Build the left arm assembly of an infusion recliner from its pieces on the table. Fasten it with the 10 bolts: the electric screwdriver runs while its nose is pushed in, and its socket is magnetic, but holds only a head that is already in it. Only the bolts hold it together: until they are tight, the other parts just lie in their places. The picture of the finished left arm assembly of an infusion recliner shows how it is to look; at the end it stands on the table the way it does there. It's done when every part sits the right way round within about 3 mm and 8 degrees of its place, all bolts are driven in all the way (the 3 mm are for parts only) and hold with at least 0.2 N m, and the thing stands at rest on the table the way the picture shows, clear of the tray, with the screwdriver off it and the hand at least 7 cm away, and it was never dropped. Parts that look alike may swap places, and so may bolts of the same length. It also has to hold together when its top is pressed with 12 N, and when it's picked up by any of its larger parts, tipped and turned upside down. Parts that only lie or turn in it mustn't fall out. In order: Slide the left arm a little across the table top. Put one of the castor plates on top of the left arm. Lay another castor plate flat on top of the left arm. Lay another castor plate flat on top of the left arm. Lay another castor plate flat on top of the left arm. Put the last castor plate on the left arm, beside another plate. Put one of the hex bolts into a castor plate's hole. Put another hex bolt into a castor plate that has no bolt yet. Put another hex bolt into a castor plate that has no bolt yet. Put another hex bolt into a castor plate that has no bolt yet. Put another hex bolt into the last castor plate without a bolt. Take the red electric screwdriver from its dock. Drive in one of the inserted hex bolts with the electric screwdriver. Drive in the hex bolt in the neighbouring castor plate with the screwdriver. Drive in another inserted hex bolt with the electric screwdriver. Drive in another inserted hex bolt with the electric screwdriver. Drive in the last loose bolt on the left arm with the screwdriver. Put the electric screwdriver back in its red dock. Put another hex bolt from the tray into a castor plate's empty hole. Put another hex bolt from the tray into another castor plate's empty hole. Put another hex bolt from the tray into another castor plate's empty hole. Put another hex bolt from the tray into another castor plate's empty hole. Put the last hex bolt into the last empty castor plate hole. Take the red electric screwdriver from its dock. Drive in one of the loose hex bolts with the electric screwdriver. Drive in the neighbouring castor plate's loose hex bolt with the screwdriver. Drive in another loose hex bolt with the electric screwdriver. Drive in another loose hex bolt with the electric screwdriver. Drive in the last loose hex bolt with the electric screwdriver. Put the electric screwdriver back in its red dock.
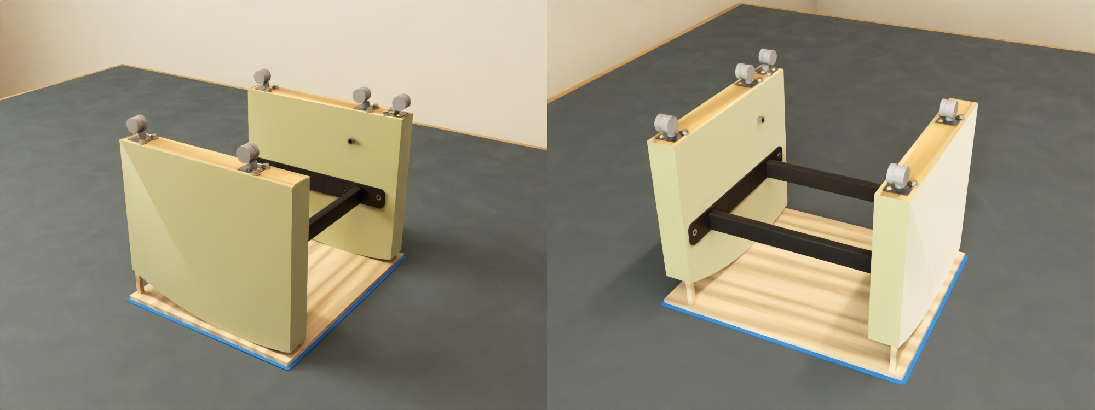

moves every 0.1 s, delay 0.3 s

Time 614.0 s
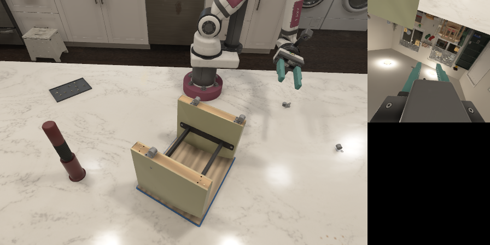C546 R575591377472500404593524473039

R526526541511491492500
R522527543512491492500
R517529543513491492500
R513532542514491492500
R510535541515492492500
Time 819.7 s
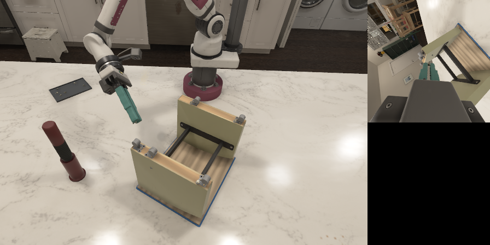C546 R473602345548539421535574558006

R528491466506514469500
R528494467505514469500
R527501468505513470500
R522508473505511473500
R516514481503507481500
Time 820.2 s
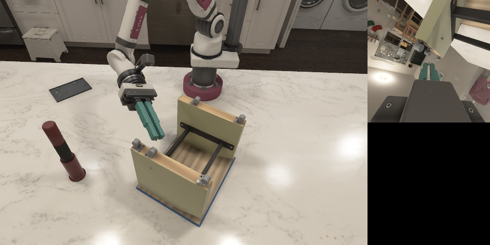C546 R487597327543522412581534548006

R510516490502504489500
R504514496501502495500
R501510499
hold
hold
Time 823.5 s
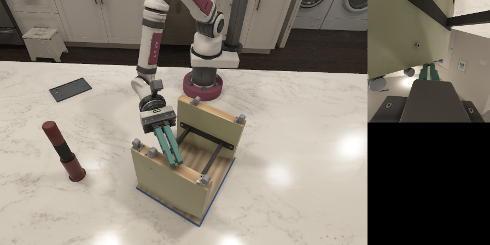C546 R496604317536513408593500537006

hold
R500501501
hold
R500501500
R500501500500500500514
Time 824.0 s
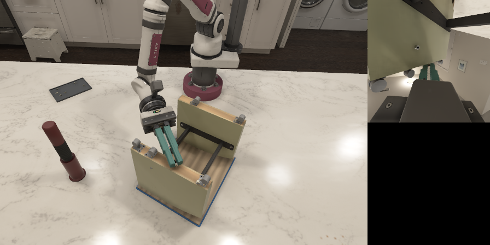C546 R496605317536513408593500536006

hold
hold
hold
hold
hold
R500499500502499501500
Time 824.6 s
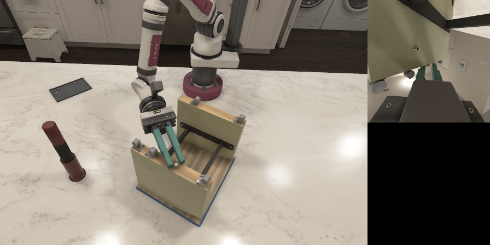C546 R496605317536513408593499536020

R500499500505498502500
R500499500510495504500
R500497500515492507500
R499497501519490510500
R499497501521490512500
R500497501521489514500
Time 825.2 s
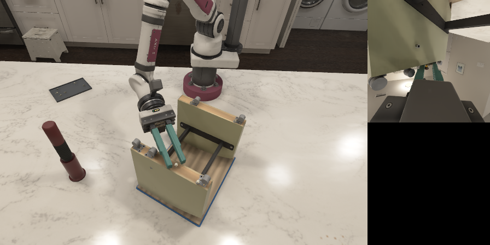C546 R496605317539521410592499540020

R500497501521489514500
R499498501520490515500
R499498500519490516500
R500499500519489516500
R501500501519488518500
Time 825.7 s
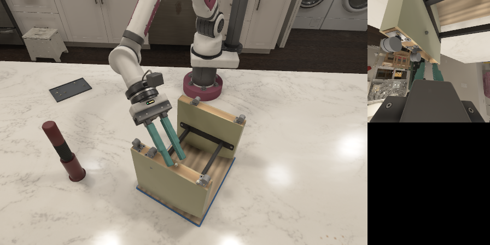C546 R496603318546560435582500558020

R501501501519488520500
R500501500518489521500
R500502499517489521500
R501502499515489520500
R502501499512491518500
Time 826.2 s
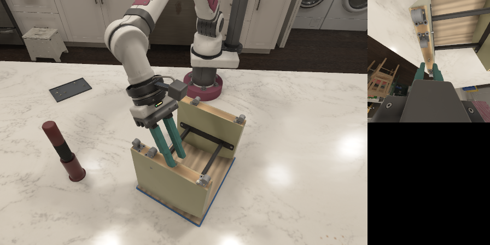C546 R497603318532590470568500574020

R502501500509493514500
R501502500505495508500
R500501500502497503500
R500500500501499501500
hold
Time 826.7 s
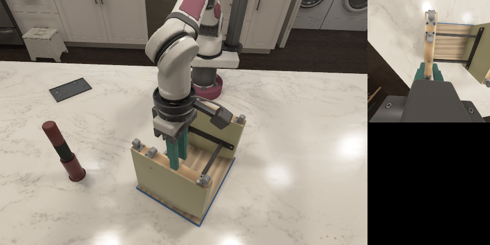C546 R497603317503600498554500584020

hold
hold
hold
hold
hold
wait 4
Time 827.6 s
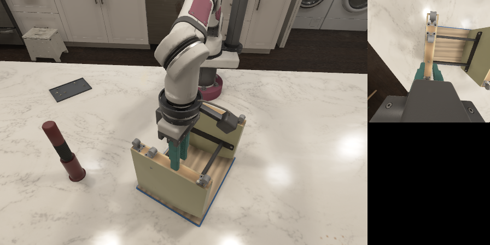C546 R497603317500600500552500586020

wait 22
R500501500
R500502500
R500504500
R500506500
R500506500
R500504500
R500503500
hold
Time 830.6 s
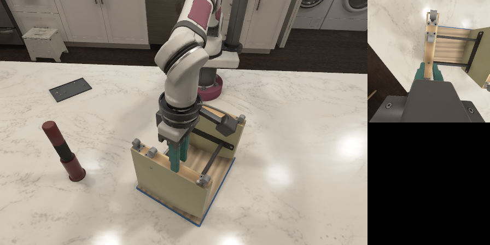C546 R497605317500600500552500586020

R499501499
hold
R500500500
hold
hold
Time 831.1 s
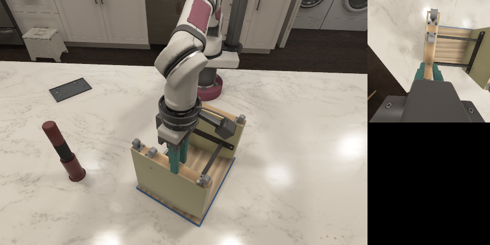C546 R497606317500600500552500586020

hold
hold
hold
R500500500500500500480
hold
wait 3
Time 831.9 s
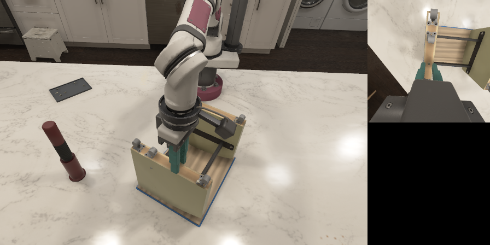C546 R497606317500600500552500586010

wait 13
R499495501
R498490503
R489486509
R477485517
R467489524
R462494527
